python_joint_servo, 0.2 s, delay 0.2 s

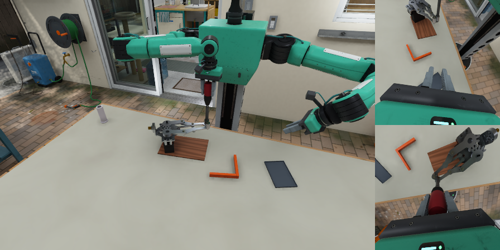R joints 98 24 -84 127 -79 93 -76, 376 -31 1065, 0 0 -100, -1 -100 0, 37. L joints 69 75 -69 107 -54 84 -81, 471 328 1016, -23 -63 -74, -94 35 0, 21. Torso joints 640. Base. Camera 1177 195 1510, -73 -31 -61, -37 93 -3
right.servo_j([1.704, 0.424, -1.469, 2.219, -1.385, 1.618, -1.327])
right.gripper.move(0.037)
left.servo_j([1.203, 1.301, -1.208, 1.860, -0.940, 1.474, -1.413])
left.gripper.move(0.021)
torso.move(0.640)
base.move(0.000, 0.000, 0.000)

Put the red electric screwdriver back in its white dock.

right.servo_j([1.699, 0.424, -1.475, 2.221, -1.394, 1.614, -1.326])
right.gripper.move(0.000)
